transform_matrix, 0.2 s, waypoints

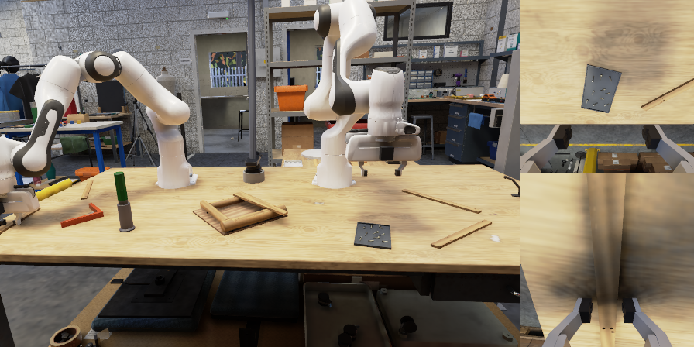R 528 -769 17, 0 -1 -100, -16 99 -1, 34. L 519 440 180, 0 0 -100, 0 100 0, 80. Camera 1460 198 436, -96 -11 -26, -10 99 -4
right matrix: -0.988 -0.157 0.002 0.528 -0.157 0.988 -0.007 -0.769 -0.001 -0.008 -1.000 0.017; gripper: 0.034
left matrix: -1.000 0.000 -0.004 0.519 0.000 1.000 0.001 0.440 0.004 0.001 -1.000 0.180; gripper: 0.080

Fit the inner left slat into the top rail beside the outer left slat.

right matrix: -0.988 -0.158 0.003 0.528 -0.158 0.987 -0.008 -0.769 -0.001 -0.008 -1.000 0.013
left matrix: -1.000 -0.001 -0.004 0.519 -0.001 1.000 0.002 0.440 0.004 0.002 -1.000 0.180
